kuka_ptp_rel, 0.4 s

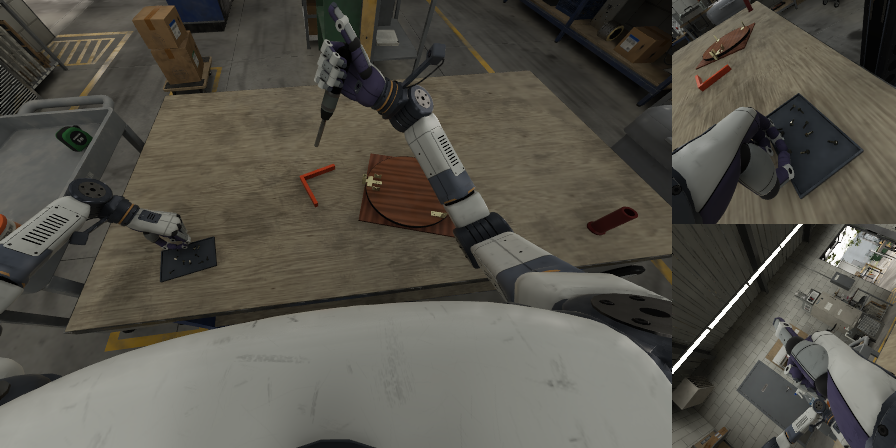R joints 38 22 -25 92 140 -50 15, 532 -35 424, -52 77 36, 85 46 26, 0, tips 66 95 79, 21 39 72, 5 34 66, -11 33 65, -29 43 72. L joints 37 62 -50 72 110 -85 -88, 435 405 10, -22 -2 -97, -1 100 -2, 0, tips 18 -40 106, 19 -53 108, 7 -44 66, -10 -42 59, -22 -41 53. Torso joints 677. Base. Camera 116 -9 612, 49 -6 -87, -13 -99 0

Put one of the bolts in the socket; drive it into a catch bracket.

; hold
